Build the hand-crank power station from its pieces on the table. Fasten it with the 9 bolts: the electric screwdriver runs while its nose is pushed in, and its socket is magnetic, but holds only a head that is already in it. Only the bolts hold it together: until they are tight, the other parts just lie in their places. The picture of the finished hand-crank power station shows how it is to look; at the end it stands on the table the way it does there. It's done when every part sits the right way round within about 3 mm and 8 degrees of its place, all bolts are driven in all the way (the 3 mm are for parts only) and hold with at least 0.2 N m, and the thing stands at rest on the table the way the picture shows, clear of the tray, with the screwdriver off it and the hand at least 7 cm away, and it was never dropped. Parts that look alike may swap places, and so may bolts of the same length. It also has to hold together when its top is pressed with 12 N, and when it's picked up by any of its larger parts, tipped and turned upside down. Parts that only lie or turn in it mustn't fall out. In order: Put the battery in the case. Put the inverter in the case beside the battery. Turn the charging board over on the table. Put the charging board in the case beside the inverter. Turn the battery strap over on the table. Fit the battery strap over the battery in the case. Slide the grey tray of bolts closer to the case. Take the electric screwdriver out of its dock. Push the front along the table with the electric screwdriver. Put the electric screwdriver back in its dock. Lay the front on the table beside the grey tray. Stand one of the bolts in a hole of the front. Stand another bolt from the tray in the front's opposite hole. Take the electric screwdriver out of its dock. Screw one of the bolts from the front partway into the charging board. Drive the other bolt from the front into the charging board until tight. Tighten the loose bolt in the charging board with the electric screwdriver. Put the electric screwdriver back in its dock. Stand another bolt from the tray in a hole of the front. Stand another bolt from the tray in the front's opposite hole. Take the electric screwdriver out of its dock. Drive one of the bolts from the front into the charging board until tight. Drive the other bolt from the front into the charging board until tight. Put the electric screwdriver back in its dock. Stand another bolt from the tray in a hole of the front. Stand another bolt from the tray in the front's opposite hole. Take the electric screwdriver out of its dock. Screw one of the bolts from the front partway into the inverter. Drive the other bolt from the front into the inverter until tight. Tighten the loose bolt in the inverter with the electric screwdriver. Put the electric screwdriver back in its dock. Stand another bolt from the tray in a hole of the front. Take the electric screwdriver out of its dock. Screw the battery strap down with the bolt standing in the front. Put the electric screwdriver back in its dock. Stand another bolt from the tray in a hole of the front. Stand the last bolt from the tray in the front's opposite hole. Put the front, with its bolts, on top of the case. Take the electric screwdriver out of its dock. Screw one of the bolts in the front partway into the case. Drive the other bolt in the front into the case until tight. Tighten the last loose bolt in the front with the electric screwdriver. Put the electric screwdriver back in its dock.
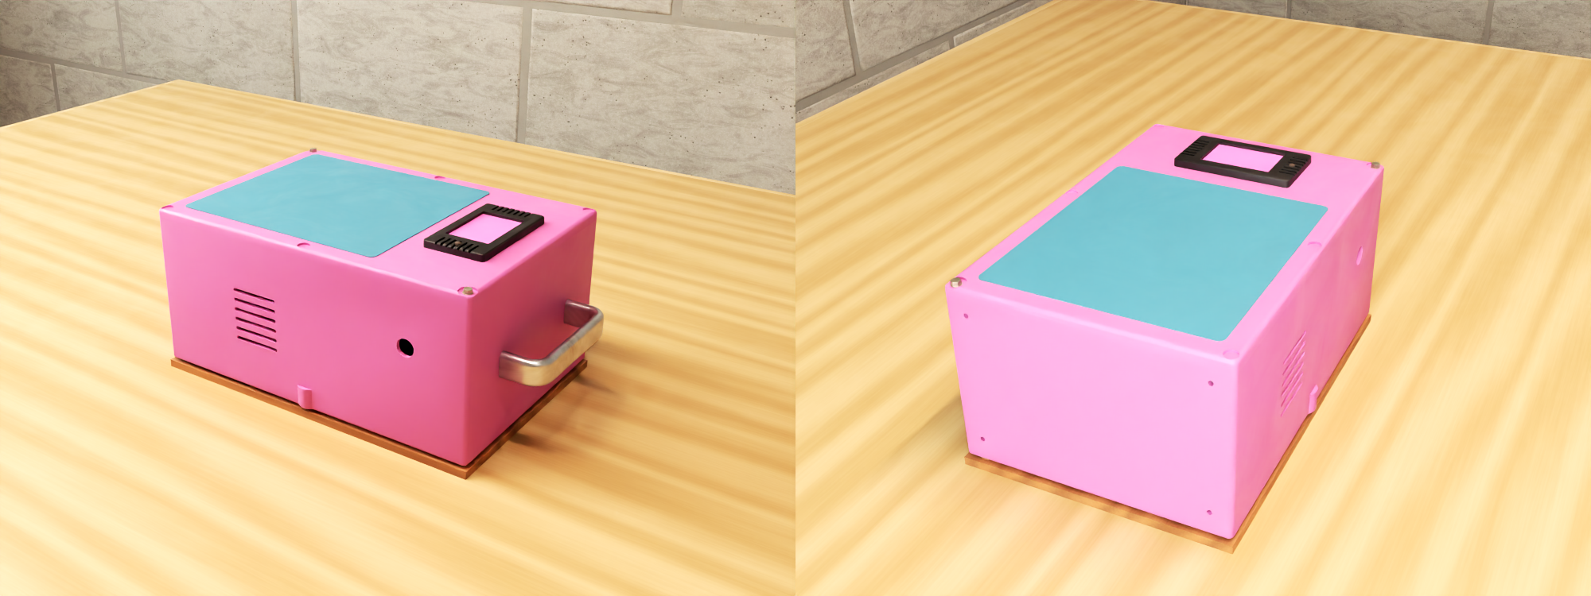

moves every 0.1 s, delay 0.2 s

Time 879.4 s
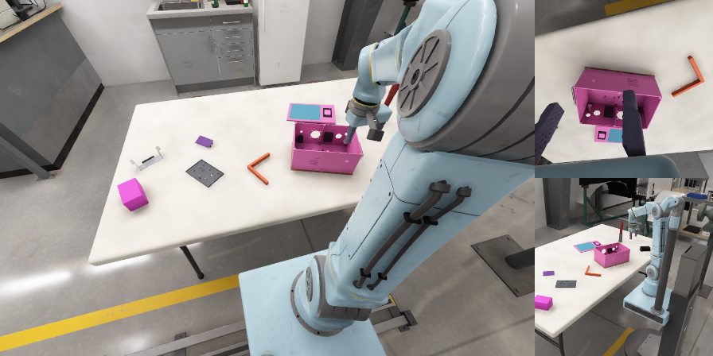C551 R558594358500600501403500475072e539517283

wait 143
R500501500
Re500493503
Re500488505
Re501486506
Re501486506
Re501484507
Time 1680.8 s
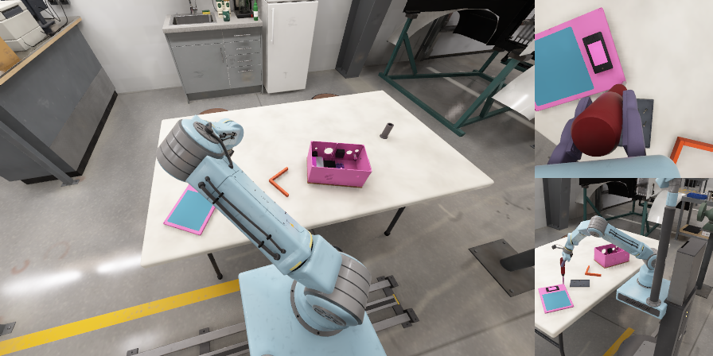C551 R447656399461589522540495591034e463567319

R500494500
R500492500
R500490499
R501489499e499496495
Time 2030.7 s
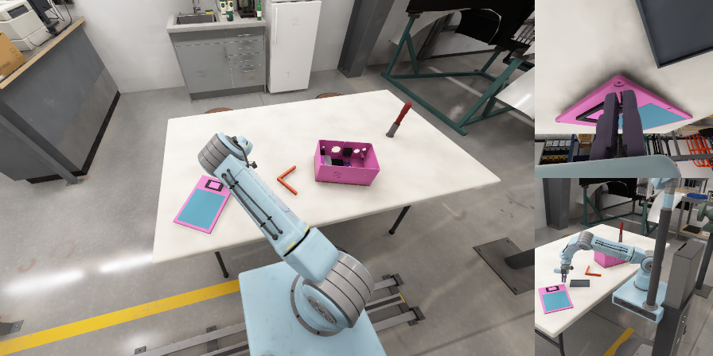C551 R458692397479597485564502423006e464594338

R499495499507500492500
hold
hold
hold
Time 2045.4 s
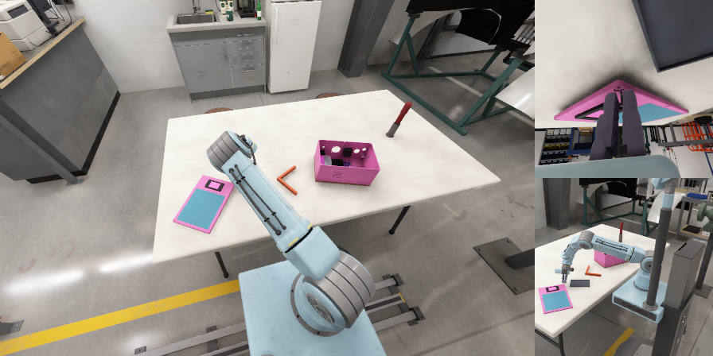C551 R459694397471593479564503423006e469594343

R499492500512500486500
R499494499509500489500
hold
hold
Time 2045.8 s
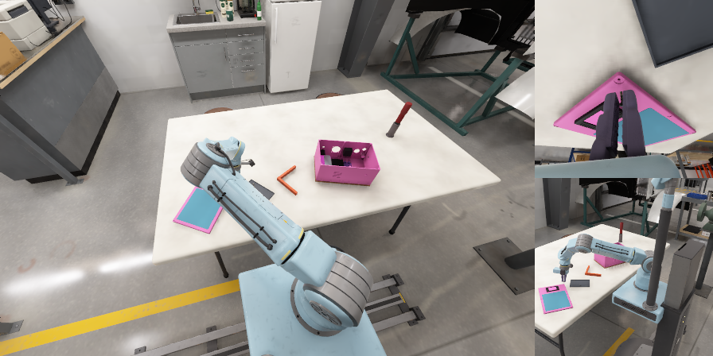C551 R458690396491600496565503424006e458594330

hold
hold
hold
hold
hold
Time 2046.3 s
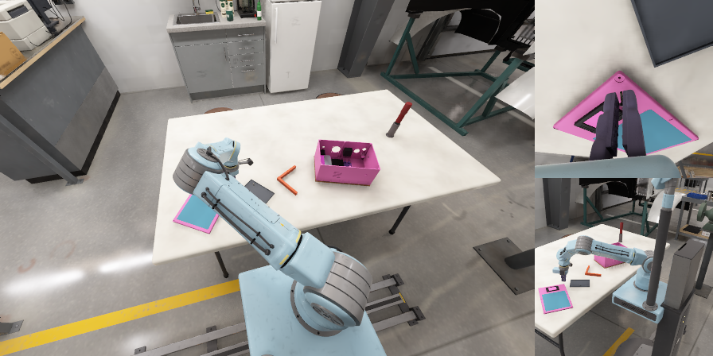C551 R458690396494600498565502424006e457594329

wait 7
R500502500
R500504500
R500506500
R501506500
R501506500
R501506500
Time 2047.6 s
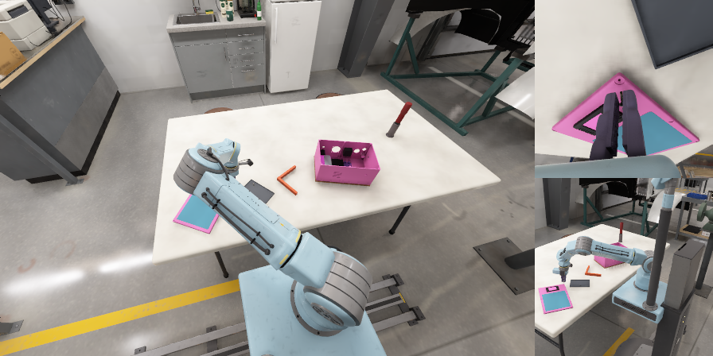C551 R458692396494600498565502424006e457595330

R500505501
R500505501
R500504500
R500503500
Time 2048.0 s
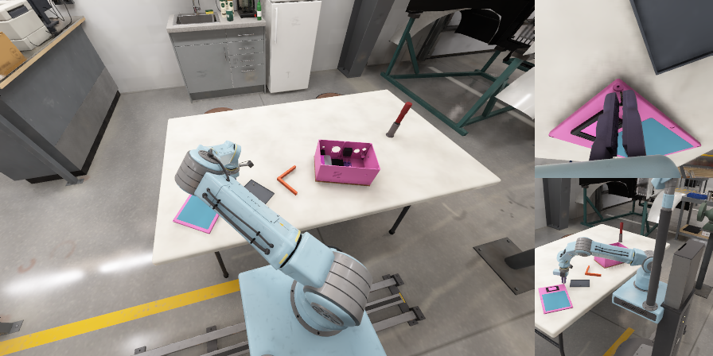C551 R458694396494600498565502424006e457597331

R500502500
R500502500
R500502500500500501500
R500502500498500503500
